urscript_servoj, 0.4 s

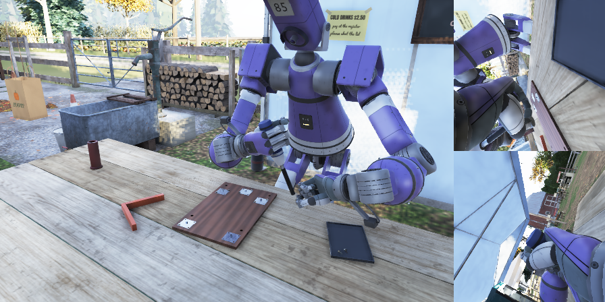R joints 62 6 -31 90 122 -48 23, 476 132 288, -55 73 42, 82 57 8, 0, tips 34 65 102, 20 38 68, 6 37 68, -9 33 62. L joints 61 41 -22 85 112 -97 -158, 481 152 76, 38 -80 -46, 92 38 9, 0, tips 18 -40 105, 19 -54 107, 7 -44 63, -10 -42 57. Torso joints 353. Base. Camera 1186 430 498, -77 -54 -35, -58 82 0
servoj([1.0828, 0.0991, -0.5438, 1.5662, 2.1250, -0.8425, 0.3948]) # right
rq_move(255) # right
set_thumb([0.034, 0.065, 0.102]) # right
set_index([0.020, 0.038, 0.068]) # right
set_middle([0.006, 0.037, 0.068]) # right
set_ring([-0.009, 0.033, 0.062]) # right
servoj([1.0607, 0.7086, -0.3794, 1.4916, 1.9485, -1.6909, -2.7636]) # left
rq_move(255) # left
set_thumb([0.018, -0.040, 0.105]) # left
set_index([0.019, -0.054, 0.107]) # left
set_middle([0.007, -0.044, 0.063]) # left
set_ring([-0.010, -0.042, 0.057]) # left
set_torso([0.353])
set_base([0.000, 0.000, 0.0000])

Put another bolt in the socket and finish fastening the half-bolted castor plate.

servoj([1.0861, 0.1006, -0.5455, 1.5668, 2.1223, -0.8421, 0.3963]) # right
set_thumb([0.033, 0.069, 0.099]) # right
set_index([0.021, 0.045, 0.056]) # right
set_middle([0.005, 0.044, 0.058]) # right
set_ring([-0.011, 0.043, 0.054]) # right
servoj([1.0597, 0.7095, -0.3791, 1.4931, 1.9484, -1.6902, -2.7628]) # left
set_thumb([0.018, -0.043, 0.105]) # left
set_index([0.020, -0.051, 0.105]) # left
set_middle([0.007, -0.045, 0.063]) # left
set_base([0.000, 0.000, 0.0001])
